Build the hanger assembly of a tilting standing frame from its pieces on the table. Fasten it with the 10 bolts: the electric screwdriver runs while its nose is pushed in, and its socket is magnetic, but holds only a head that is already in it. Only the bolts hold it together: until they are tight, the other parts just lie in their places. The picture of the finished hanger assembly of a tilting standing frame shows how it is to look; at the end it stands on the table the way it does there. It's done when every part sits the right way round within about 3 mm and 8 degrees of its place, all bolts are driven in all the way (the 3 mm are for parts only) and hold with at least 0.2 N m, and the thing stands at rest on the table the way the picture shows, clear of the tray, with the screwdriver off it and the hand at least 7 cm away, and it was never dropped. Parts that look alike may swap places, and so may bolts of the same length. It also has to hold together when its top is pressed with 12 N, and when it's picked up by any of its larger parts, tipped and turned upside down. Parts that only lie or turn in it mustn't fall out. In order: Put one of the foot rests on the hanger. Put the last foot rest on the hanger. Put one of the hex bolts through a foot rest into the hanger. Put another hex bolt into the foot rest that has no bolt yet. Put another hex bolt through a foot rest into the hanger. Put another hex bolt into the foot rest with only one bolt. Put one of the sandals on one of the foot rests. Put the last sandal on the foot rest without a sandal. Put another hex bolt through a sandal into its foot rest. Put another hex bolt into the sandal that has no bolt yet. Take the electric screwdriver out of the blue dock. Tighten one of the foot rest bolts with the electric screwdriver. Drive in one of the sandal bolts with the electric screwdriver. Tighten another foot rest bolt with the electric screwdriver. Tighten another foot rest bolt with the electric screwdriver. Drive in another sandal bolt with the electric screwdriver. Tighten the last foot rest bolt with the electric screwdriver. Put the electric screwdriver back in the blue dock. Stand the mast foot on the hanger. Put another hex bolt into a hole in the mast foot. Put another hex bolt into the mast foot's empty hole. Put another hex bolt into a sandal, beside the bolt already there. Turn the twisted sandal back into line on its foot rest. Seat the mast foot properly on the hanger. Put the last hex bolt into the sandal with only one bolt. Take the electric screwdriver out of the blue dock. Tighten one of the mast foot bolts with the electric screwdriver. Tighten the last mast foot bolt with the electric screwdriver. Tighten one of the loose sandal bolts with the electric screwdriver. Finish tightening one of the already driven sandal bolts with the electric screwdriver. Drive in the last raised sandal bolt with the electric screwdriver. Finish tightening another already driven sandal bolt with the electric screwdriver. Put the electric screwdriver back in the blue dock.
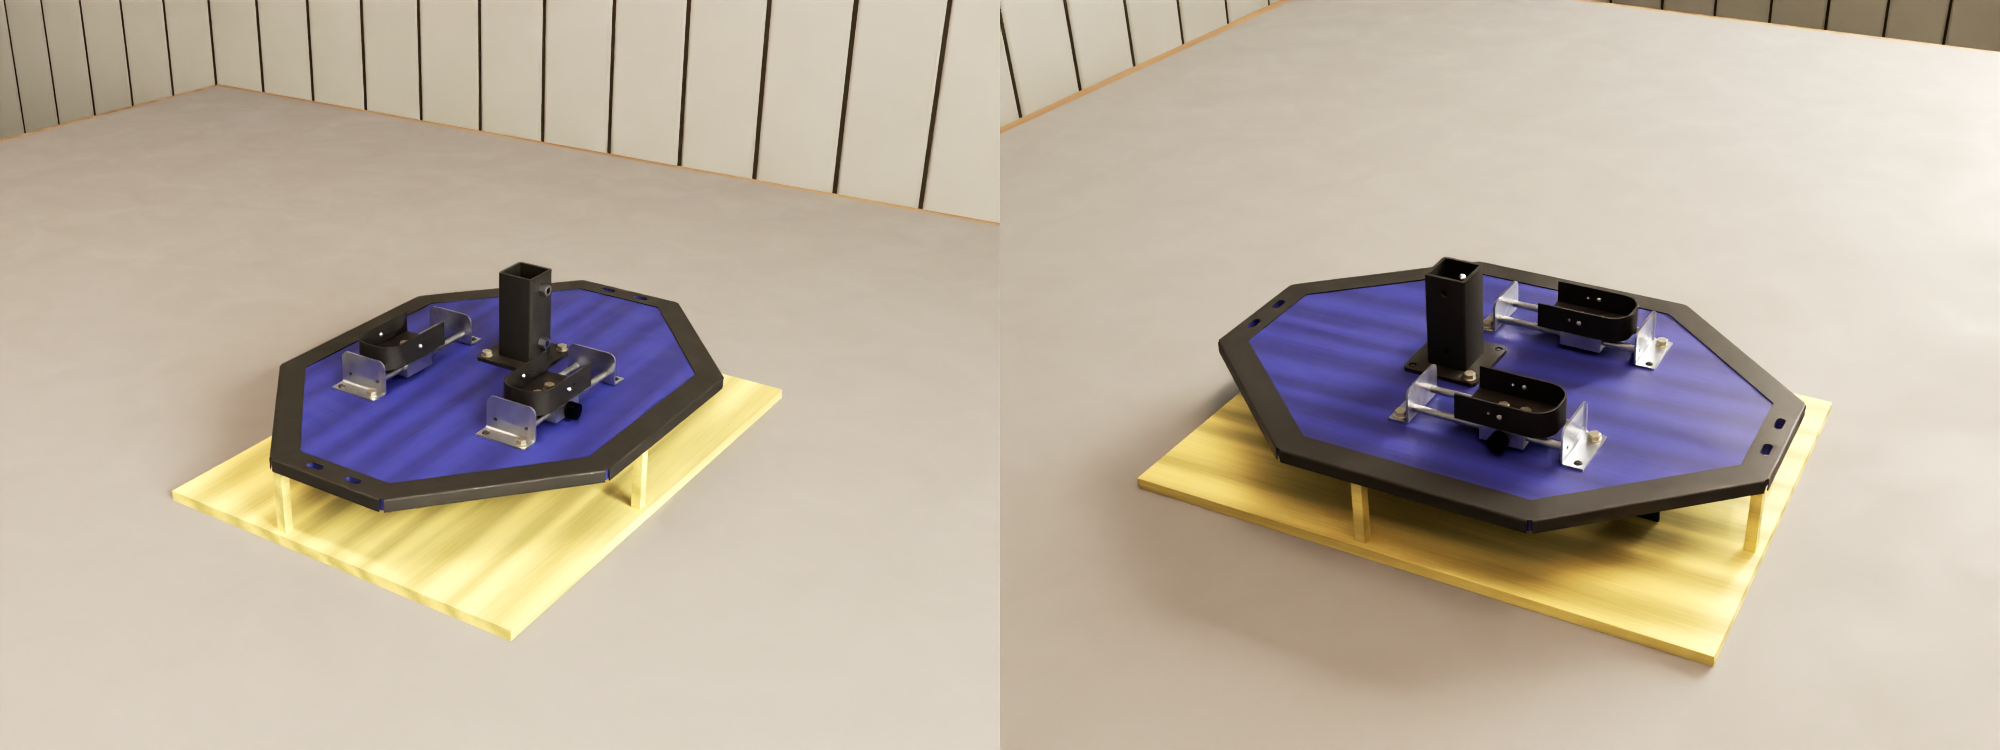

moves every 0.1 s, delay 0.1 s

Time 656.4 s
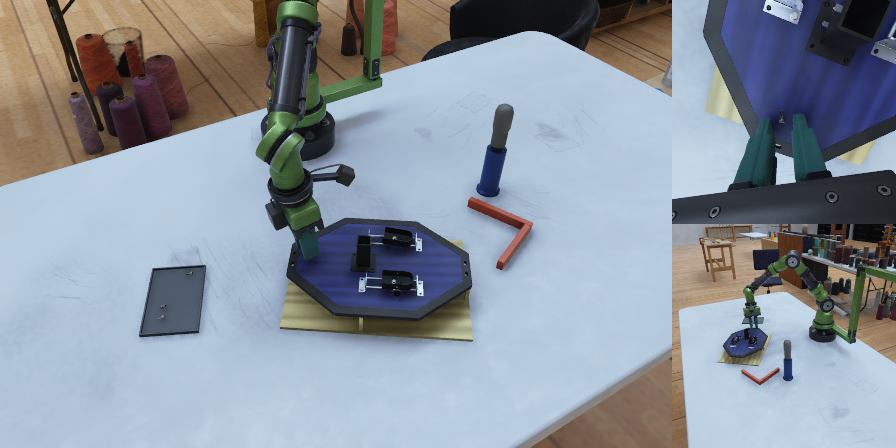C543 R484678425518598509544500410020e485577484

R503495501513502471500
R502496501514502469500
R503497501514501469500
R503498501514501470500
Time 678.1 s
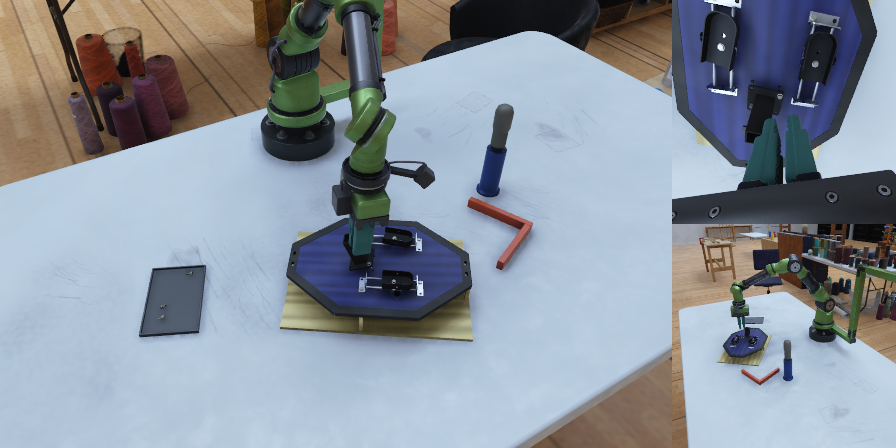C543 R504665413495600498532500405010e498579486

R475494495500471500500
R475494494500471501500
R476494495500471501500
R475494495500471500500
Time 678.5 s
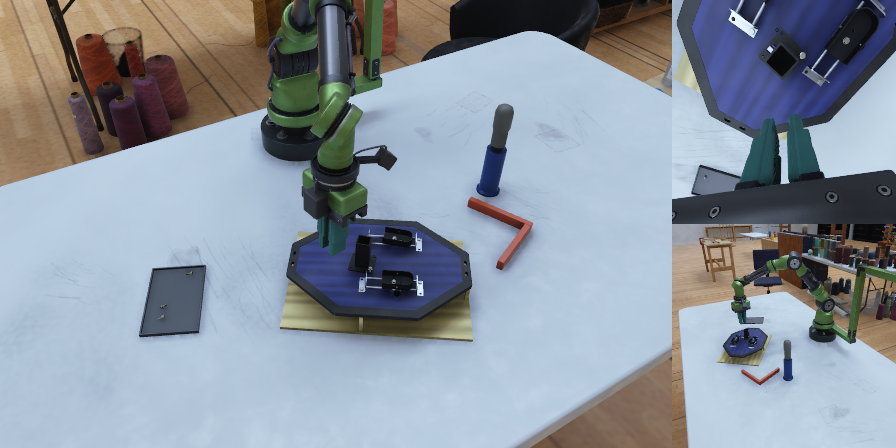C543 R493663411496600496569500428013e490577485

R475496495500471500500
R475498495500471500500
R475499495500471500500
R474500495499471500500
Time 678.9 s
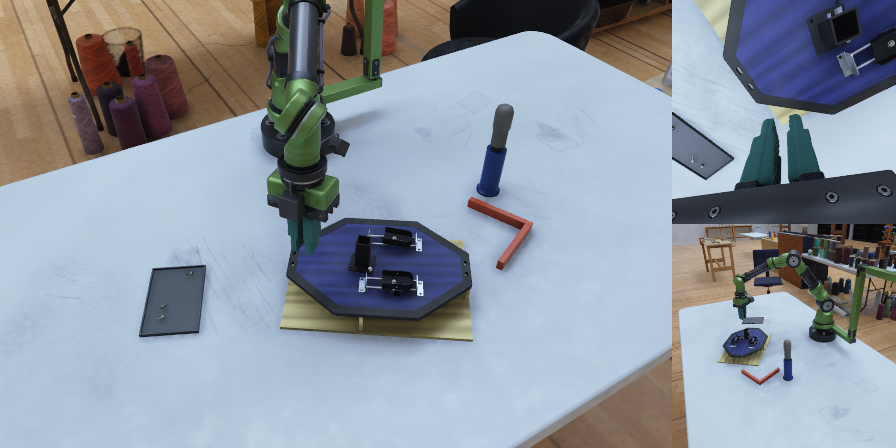C543 R482661408498600494593500463013e483576484

R475502496499471500500
R476504496500471500500
R476505495500471500500
R475506495500471500500
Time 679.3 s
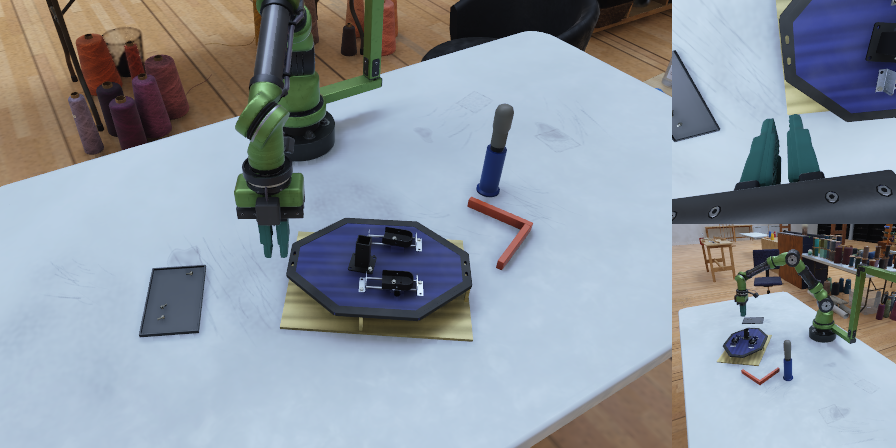C543 R472662406501600493600499506013e476577483

R475508496499471500500
R476509496499471500500
R476511497500470500500
R476512496500470500500
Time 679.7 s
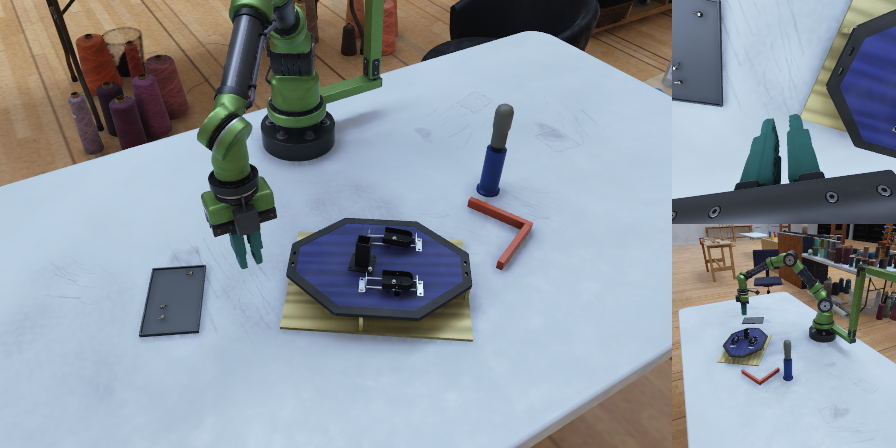C543 R461665404504600494588499547013e469579480

R476514496499471500500
R475515496499471500500
R475516495500471500500
R475517495500471500500
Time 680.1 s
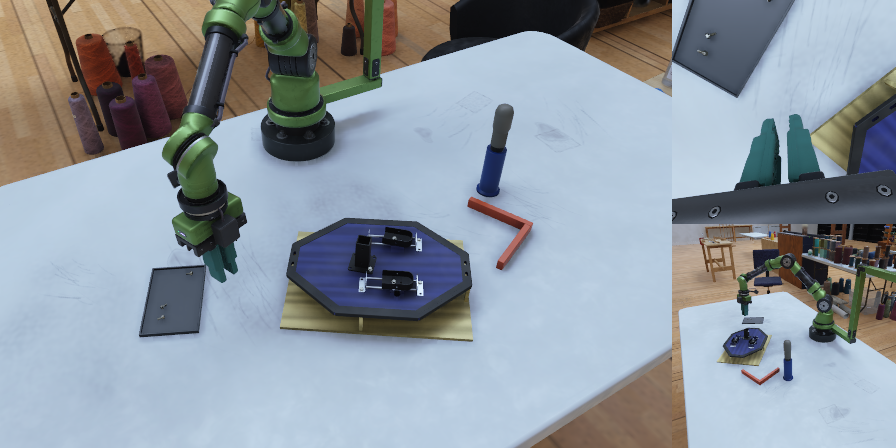C543 R450671403507600495560500580013e460584476

R476517496500471500500
R475518496499471500500
R475518497499471500500
R475517497500472500500
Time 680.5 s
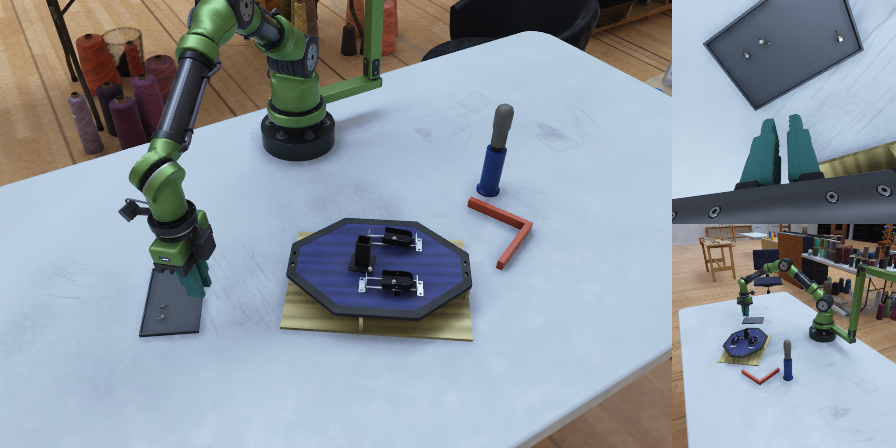C543 R440678401508600499521500598013e452591471

R476515497500472500500e488519491
R480512497500477500500
R486509497500483500500
R492506498500490500500
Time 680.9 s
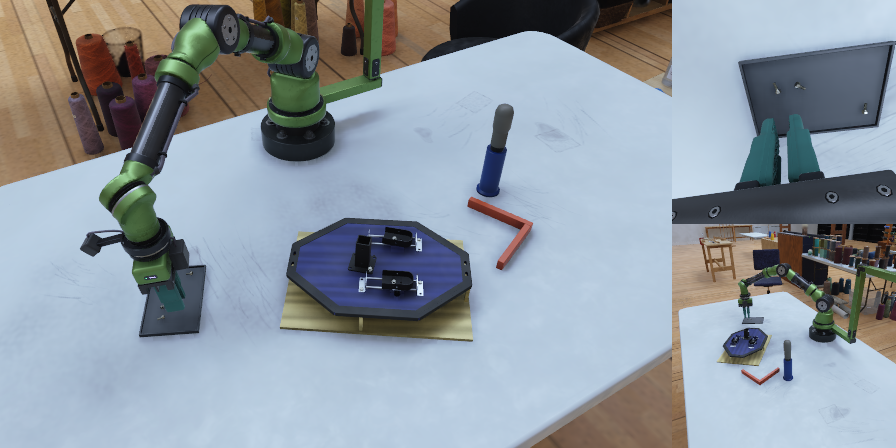C543 R430685400509600502482500598013e446599468

hold
hold
hold
hold
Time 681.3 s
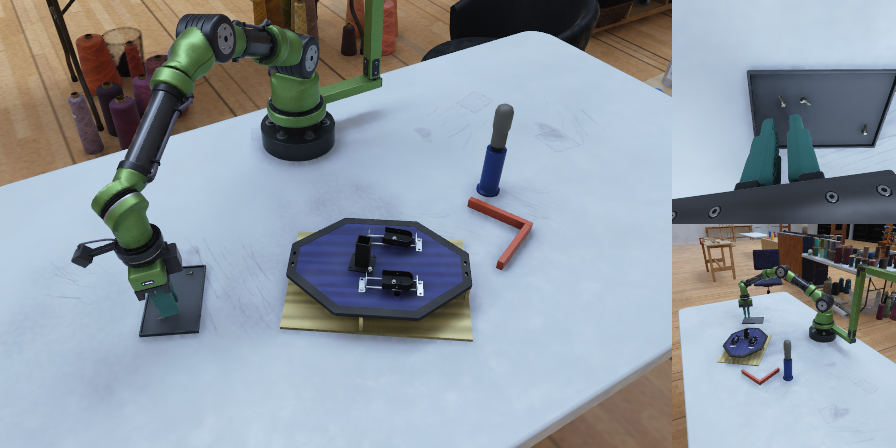C543 R428686399508600503473500596013e445602467

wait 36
R498503500499501502500
R497506500498503504500
R497507500498505505500
R496508500499505505500
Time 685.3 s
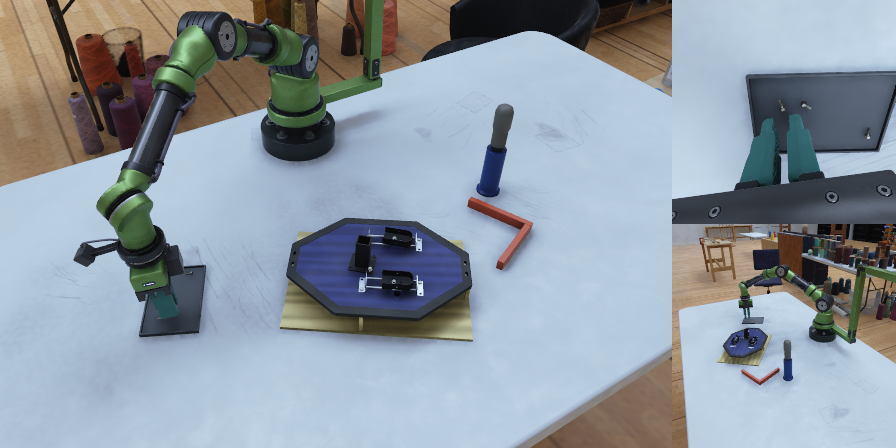C543 R427688399505600501476501597013e445601467

R497509500500503504500
R499509500
R500506498
R500502497
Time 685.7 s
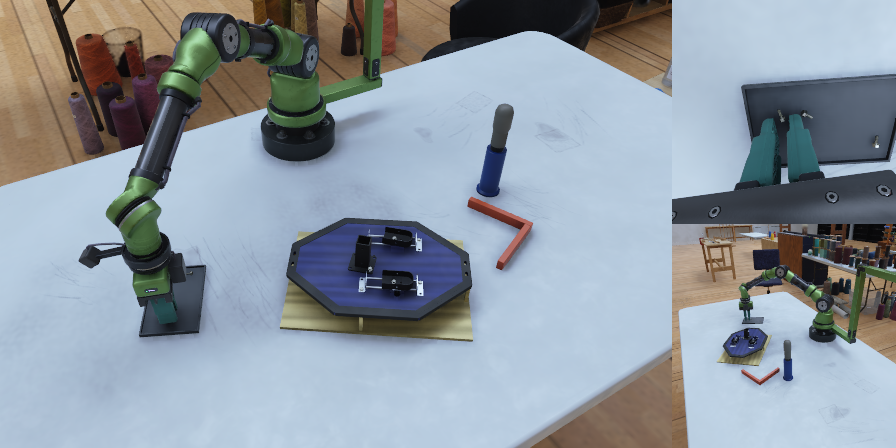C543 R426691399500600500480500598013e447601466

R501500496
R501500497
hold
R500501502
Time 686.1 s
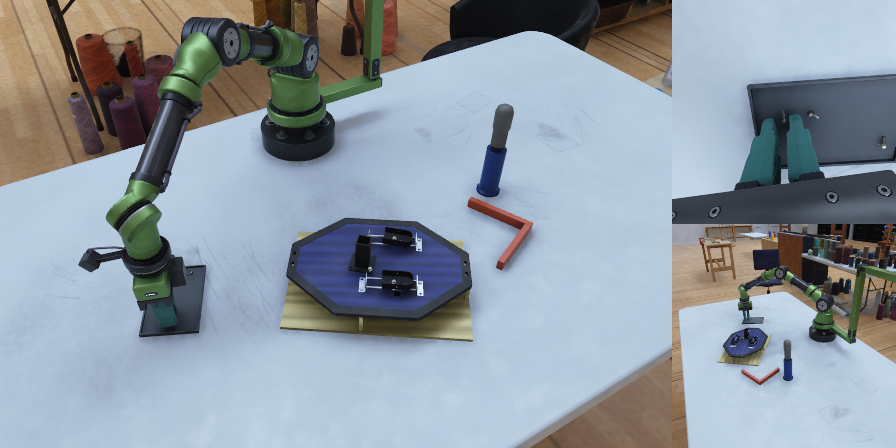C543 R426692398500600500480500598013e447602466

R499502502
R499503501
hold
hold
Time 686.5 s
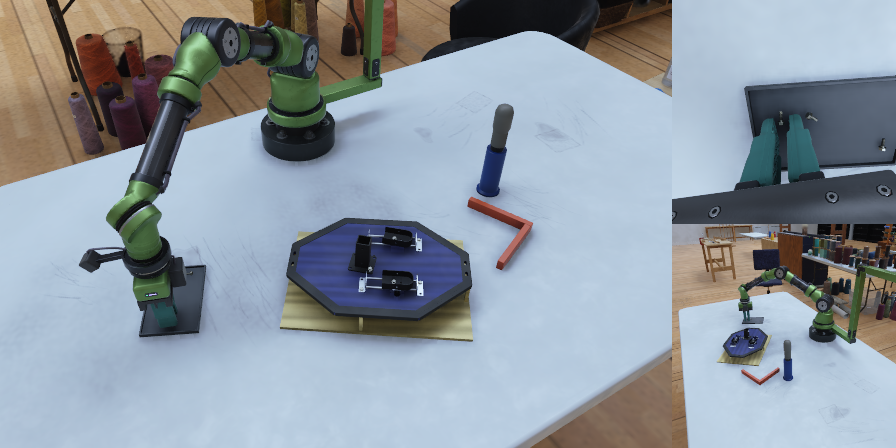C543 R426692398500600500480500598013e447602466

R500500500500500500495
hold
R500500500500500500495
hold
R500500500500500500497
hold
